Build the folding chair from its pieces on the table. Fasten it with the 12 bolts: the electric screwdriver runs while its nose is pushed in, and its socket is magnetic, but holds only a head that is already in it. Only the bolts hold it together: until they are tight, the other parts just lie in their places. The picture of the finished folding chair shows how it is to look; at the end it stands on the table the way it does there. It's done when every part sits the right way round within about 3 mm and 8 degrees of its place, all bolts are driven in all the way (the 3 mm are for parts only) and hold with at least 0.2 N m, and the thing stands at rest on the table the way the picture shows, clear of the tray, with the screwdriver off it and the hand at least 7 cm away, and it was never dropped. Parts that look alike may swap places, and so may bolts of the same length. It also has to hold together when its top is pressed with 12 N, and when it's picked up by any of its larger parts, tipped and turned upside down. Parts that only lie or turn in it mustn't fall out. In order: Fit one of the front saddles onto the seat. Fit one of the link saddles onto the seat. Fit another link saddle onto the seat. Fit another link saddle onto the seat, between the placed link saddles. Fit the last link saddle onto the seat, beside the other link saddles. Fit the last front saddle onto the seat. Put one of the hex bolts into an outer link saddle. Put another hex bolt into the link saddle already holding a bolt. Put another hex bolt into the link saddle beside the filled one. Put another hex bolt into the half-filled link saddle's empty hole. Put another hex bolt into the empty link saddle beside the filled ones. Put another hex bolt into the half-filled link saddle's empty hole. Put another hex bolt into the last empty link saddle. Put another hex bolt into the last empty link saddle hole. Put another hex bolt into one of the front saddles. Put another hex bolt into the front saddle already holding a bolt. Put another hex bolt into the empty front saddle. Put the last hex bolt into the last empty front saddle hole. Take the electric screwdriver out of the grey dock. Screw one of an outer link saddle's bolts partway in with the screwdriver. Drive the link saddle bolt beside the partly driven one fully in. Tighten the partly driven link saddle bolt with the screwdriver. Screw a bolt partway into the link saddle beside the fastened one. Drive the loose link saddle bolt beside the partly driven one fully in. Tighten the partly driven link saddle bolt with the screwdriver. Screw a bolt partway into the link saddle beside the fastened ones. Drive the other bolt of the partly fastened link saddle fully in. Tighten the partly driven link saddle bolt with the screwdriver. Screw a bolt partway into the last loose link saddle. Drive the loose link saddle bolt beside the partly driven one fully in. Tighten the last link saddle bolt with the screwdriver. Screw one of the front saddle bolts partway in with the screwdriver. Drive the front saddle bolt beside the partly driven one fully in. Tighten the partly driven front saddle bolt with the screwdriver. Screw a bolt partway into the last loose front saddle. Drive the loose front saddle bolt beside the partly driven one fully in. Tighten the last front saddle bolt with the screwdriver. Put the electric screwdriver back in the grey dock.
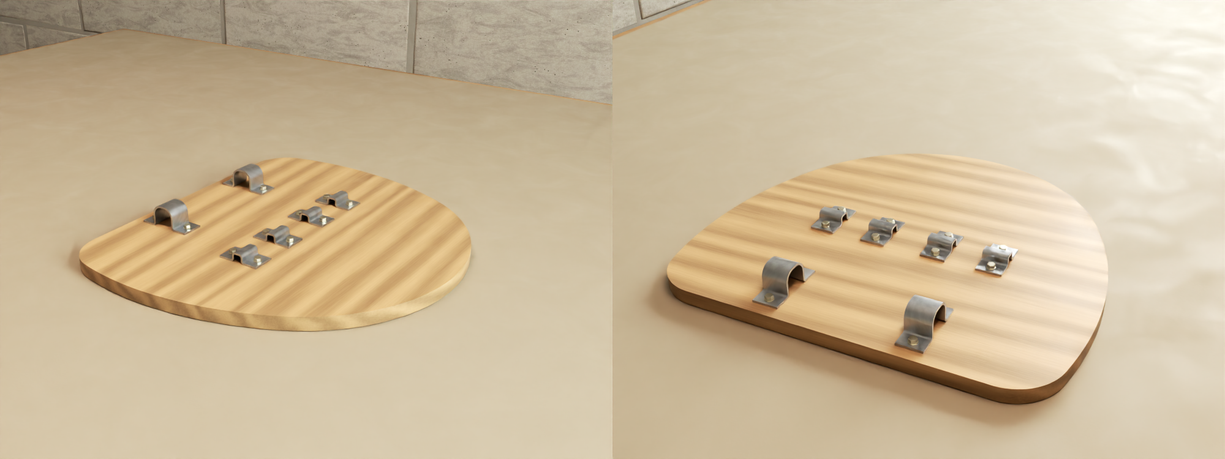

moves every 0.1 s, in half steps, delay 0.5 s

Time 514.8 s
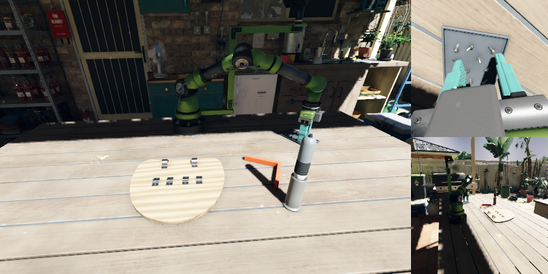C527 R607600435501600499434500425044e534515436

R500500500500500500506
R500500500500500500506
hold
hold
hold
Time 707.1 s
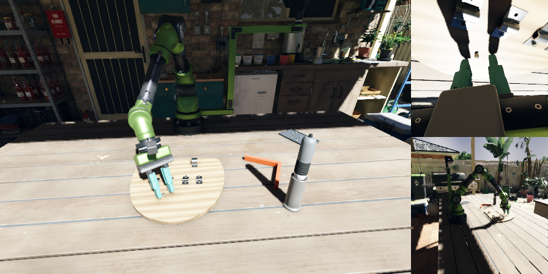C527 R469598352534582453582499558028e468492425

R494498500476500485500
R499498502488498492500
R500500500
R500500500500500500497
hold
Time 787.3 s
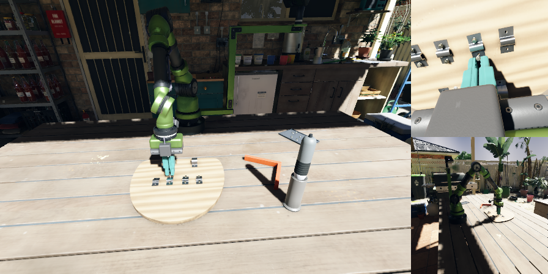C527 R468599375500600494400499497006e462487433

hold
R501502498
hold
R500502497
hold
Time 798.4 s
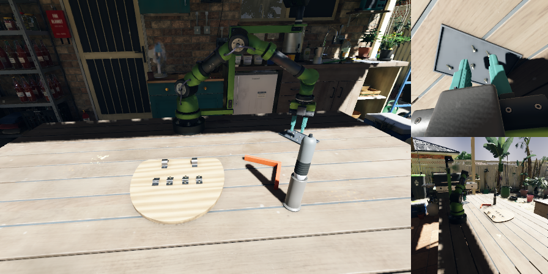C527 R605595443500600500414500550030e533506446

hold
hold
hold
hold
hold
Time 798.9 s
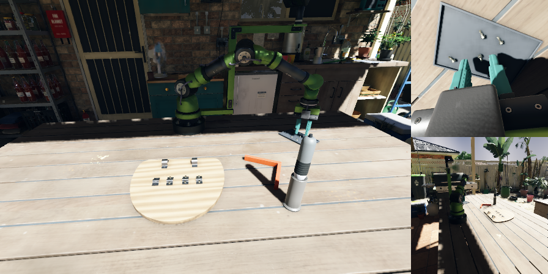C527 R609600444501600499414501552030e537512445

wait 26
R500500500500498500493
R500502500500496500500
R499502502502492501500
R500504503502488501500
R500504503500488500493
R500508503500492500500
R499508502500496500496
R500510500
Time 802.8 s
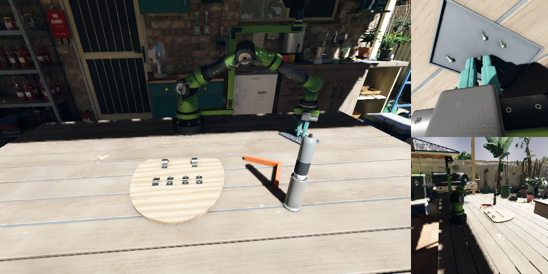C527 R608602445500600500410500543012e537513444

R500500500
hold
hold
hold
hold
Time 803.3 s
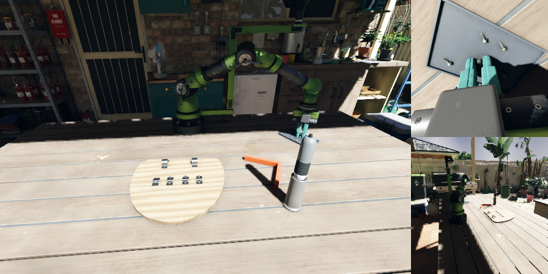C527 R608604445500600500410500543012e538514444

hold
hold
R500500500500500500497
hold
hold
R500500500500500500497
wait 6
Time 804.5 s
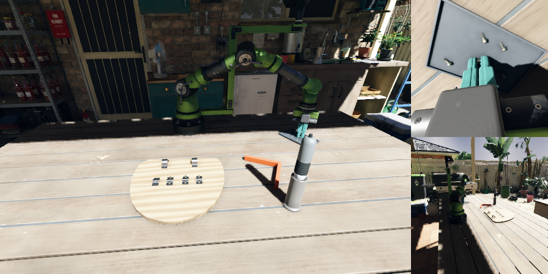C527 R608604445500600500410500543006e538514444

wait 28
R500494500
R500486500
R500470500
R496460499500502500500
R481458488500506500500
R466462478500512500500
R445472465500520500500
R428484455500526500500
R416494447502528501500
R413496445502530501500
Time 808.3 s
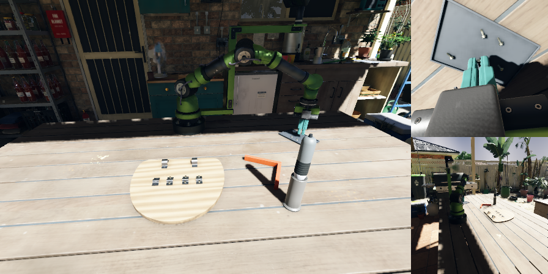C527 R607596444500600500411500545006e534509444

R413498442500532500500
R413500442500532500500e439468484
R411502440499530502500
R410502439499530502500
R410502439502532501500
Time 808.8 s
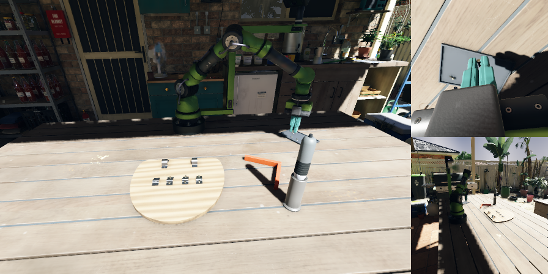C527 R590592433500600500421500562006e520496440

R411502440502532501500
R411500443500532500500
R410500445500532500500
R410500445500530500500
R410500442499530502500
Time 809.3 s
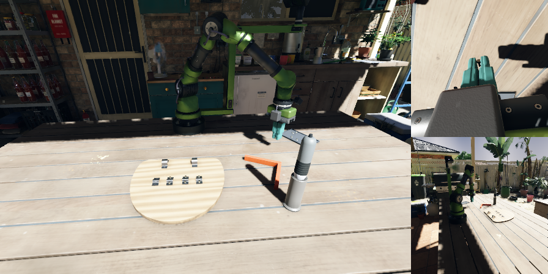C527 R564592415501600500445501584006e505488438

R410500442499530502500
R413498442502532501500e461498490
R411500443502532501500
R409502443500532500500
R409502443499530502500
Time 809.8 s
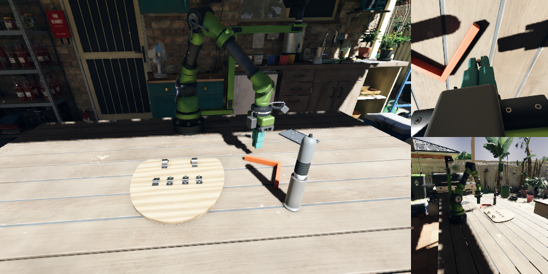C527 R542592402501600500469501595006e493484438

R410502442499530502500
R411502443500532500500
R410502442500532500500
R410500442500530500500
R411500443499530502500
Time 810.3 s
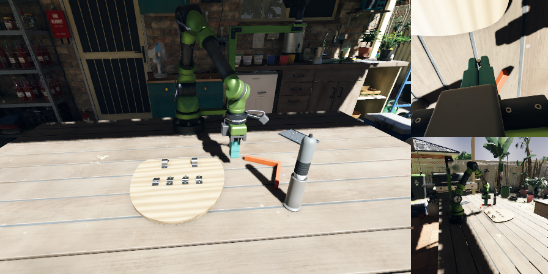C527 R518592386501600500498500600006e484484435

R413500445499532502500e466520475
R413498445500532500500
R413500445500530500500
R419504444499528502500
R432510453499524502500
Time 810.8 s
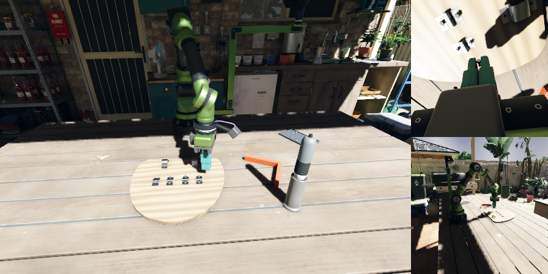C527 R494592371501600500526500596006e476488430

R448518465500520500500
R469526481500512500500
R484530491
R495526496
R498518499
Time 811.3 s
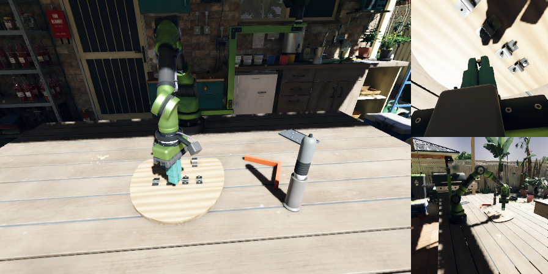C527 R471593356500600500552500585006e469495422

hold
hold
hold
hold
hold
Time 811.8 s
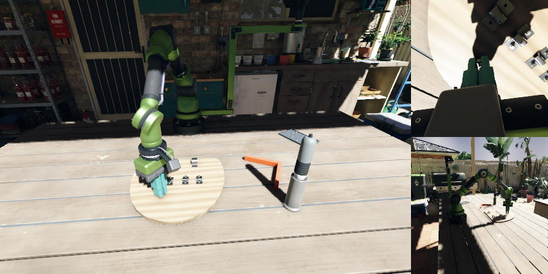C527 R465599352500600500558500581006e467500417

hold
R500502500500502500500
R500504500
R500508500
R500510500
R500512500
R500508500
R500500500
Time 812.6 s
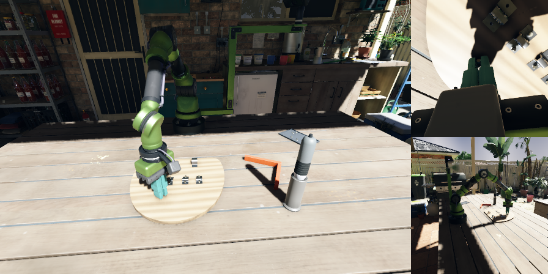C527 R465600352500600500559500581006e467500417

hold
hold
hold
hold
hold
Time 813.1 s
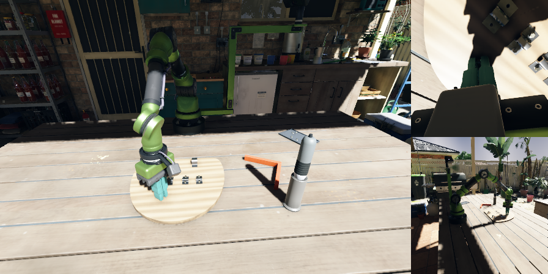C527 R465601352500600500559500581006e467500417

R500500500500500500522
hold
hold
hold
hold
hold
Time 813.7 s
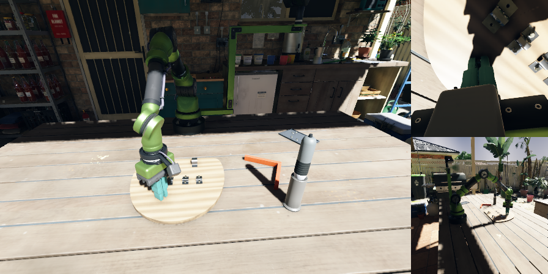C527 R465601352500600500559500581006e467500417

hold
hold
hold
hold
hold
R498500499
hold
hold
R500500500
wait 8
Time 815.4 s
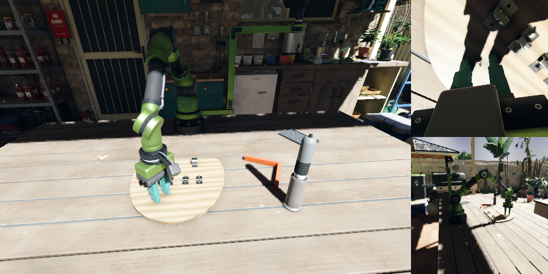C527 R465601352500600500559500581028e467500417

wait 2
R500498500497500497500
R500494500494500492503
R503490500484500478503
R507490498474500463503
R505490497464500450503
R504488498460500443503
R500490500457500440497e373526553
R499492502455500439500e369552552
R497494500455502439500e370578551
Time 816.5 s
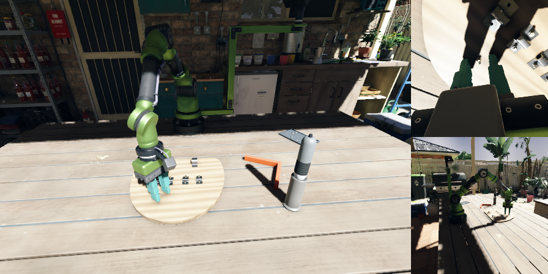C527 R465600352515598489559500581028e459497421

R496492502455502439497e395586538
R496494502463500451500e437568517
R494496500474500469500e472544502
R497498500486500482500e489522498
hold
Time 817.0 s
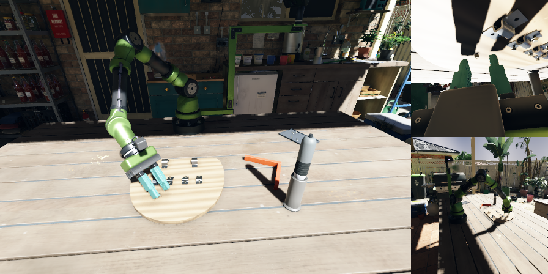C527 R466598352561566455559500581028e427507435

R500502500498500499503
hold
R500500500
hold
R500500500500500500497
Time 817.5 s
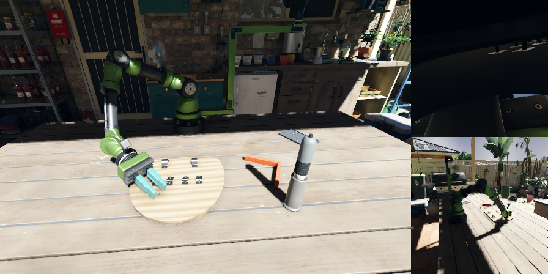C527 R465596352574537445560500580027e418518437

hold
hold
hold
hold
hold
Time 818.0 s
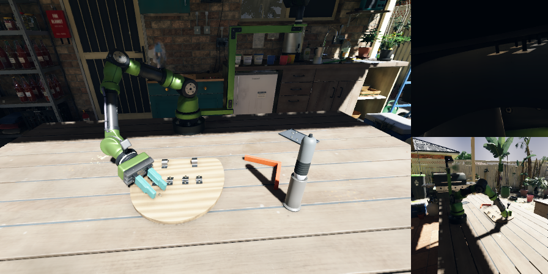C527 R465597352574537444560501580028e418518437

hold
R500500500500500500503
hold
hold
R500500500500500500497
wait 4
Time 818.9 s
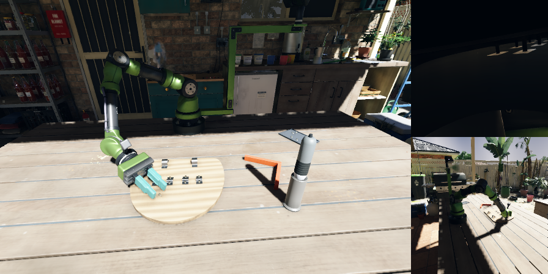C527 R465597352574537444560501580030e418518437

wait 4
R500500500500500500503
hold
R500504500e508494491
R500506500502498501497
R502504501e511494488
hold
R501502498
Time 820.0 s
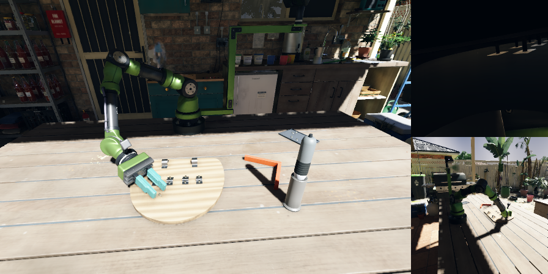C527 R465597352574537444560501580031e418518437

hold
R500500500
hold
R500500500500500500503
hold
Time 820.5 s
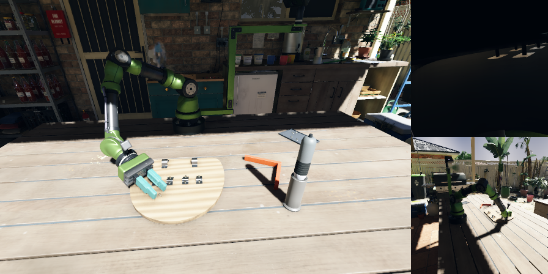C527 R465598352575538445559501581027e420517435

hold
hold
R500500500500500500503
R500500500500500500493
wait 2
R500500500500500500493
hold
R500500500500500500493
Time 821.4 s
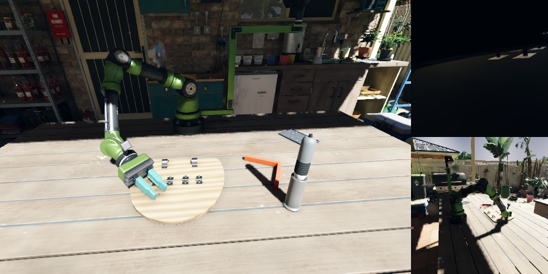C527 R465598352575538445559501581030e420517434

hold
R500500500500500500497
hold
hold
hold
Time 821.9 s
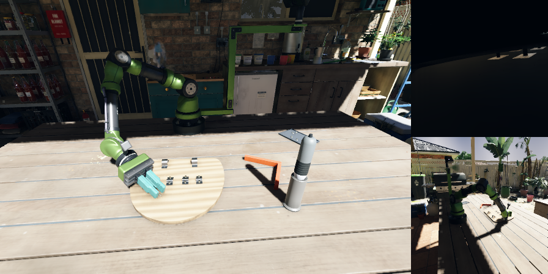C527 R465598352575538445559501581009e420517434

R500500500500500500497
hold
hold
hold
hold
hold
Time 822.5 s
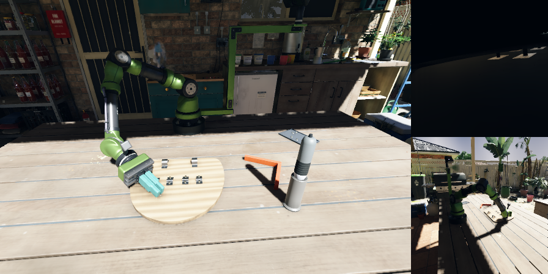C527 R465598352575538445559501581006e420517434

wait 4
R499496502502500501500
R497492500503500505500e519476493
R499486502511504515500e547446488
R497482503520508523500e578418487
R495484509531520535500
R492490512541532544500
R490496515547538544500
R490498515546538538500
